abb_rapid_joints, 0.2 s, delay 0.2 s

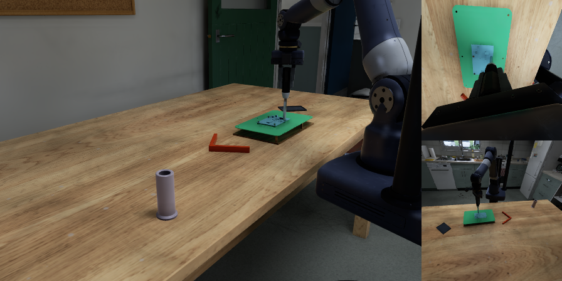R joints 13 36 73 0 72 39, 543 -110 179, -1 0 -100, -79 -61 1, 28. Torso joints 430. Base. Camera -385 862 417, 78 -53 -33, -57 -82 -1
MoveAbsJ [12.9,35.8,72.9,0.1,71.8,39.1], vmax, fine, tool0;
g_MoveTo 27.7;
Set_torso [430.0];
Set_base [0.0,0.0,0.0];

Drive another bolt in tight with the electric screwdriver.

MoveAbsJ [12.8,35.9,73.4,-0.1,70.9,39.4], vmax, fine, tool0;
g_MoveTo 0.0;
Set_base [-0.1,0.1,0.0];
